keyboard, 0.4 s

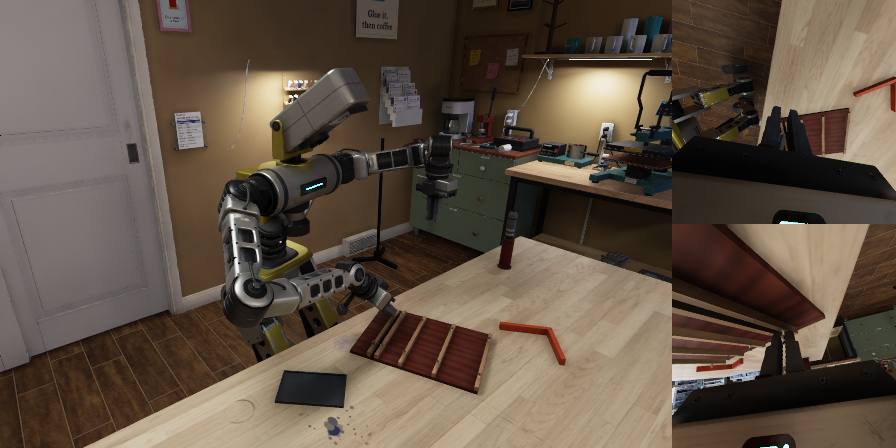R 155 637 994, 57 73 37, -55 0 84, 6. L 290 423 1157, 0 100 -1, 64 0 -77, 11. Base. Camera 679, 0 36 93, 100 0 0

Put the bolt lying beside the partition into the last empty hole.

R> d1 f4 x6
